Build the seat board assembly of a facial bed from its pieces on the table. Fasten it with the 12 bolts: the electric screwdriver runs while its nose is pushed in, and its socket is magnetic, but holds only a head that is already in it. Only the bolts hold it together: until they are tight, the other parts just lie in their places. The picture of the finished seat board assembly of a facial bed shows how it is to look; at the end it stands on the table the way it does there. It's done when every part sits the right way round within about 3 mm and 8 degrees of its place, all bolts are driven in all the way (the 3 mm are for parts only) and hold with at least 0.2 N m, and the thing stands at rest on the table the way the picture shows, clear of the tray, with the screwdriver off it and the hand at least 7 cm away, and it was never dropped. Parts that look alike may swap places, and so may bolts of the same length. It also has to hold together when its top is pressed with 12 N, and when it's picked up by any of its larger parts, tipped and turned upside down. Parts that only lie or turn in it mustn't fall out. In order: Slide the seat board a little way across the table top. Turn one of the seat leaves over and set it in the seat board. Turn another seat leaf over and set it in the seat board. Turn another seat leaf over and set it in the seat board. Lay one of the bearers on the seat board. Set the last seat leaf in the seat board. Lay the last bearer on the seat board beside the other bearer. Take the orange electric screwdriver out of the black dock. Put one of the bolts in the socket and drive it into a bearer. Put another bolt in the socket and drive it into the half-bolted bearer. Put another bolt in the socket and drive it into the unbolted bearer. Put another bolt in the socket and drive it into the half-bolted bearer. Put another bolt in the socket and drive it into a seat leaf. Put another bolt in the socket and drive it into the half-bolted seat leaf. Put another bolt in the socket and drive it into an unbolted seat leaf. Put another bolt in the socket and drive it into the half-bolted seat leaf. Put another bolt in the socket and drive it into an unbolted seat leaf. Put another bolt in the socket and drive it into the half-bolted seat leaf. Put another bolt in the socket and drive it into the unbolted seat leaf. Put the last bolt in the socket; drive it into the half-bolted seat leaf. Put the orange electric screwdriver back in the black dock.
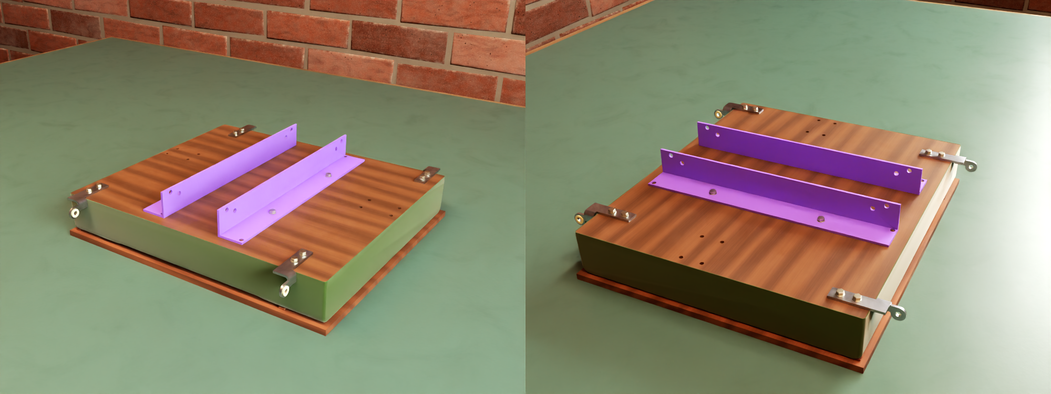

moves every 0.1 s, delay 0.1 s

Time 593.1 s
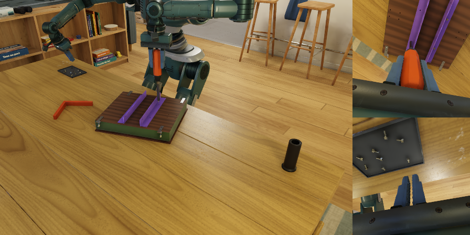C532 R352654655527592529428499569006e373579699 L483611522500600498402501521030e558555520

hold
hold
hold
hold
hold
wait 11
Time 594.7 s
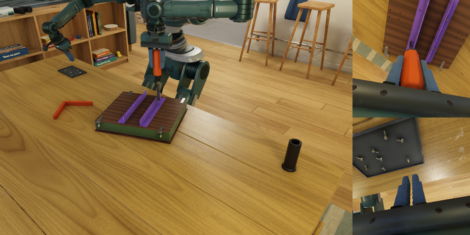C532 R352654655527592529428499569006e373579699 L483611522500600498402501521030e558555520

hold
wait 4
L500500501
L500502501
L500505502
L501506503
